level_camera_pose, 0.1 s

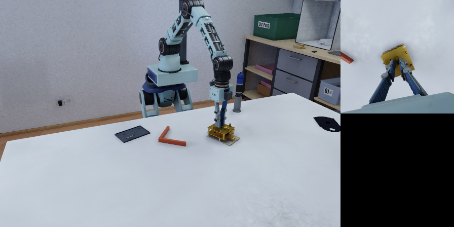R 230 586 1133, 3 100 0, 80 -2 60, 16. Base. Camera 663, 0 43 90, 100 1 0
R557647533503600500580498560016 B500500500

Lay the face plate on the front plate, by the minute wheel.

R557645533
